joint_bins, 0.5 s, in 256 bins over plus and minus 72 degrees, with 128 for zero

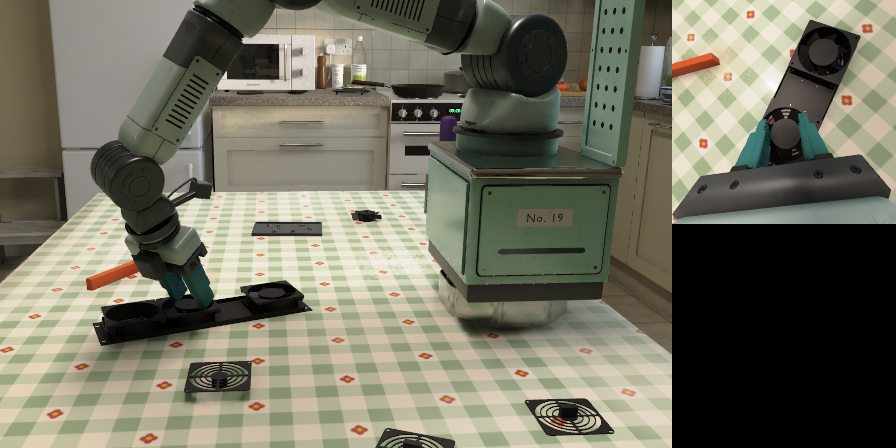R joints -18 68 -4 80 -18 57 -26, 476 28 39, -27 -41 -87, -82 57 -2, 40. Camera 362 1009 400, -10 -96 -25, -100 10 1

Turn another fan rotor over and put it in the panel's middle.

133 130 132 122 130 135 120 96
